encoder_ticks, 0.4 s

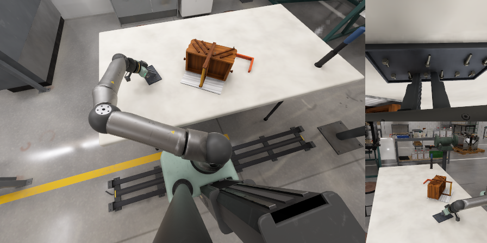R joints -66 78 -75 82 35 57 72, 634 150 19, 26 -62 -74, 92 38 0, 13. Torso joints 396. Base. Camera -11 134 624, 39 -11 -91, -28 -96 0
1294,2934,1199,2978,2441,2699,2867,13,396,0,0,2048

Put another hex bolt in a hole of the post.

1294,2934,1199,2978,2441,2700,2867,0,396,0,0,2048
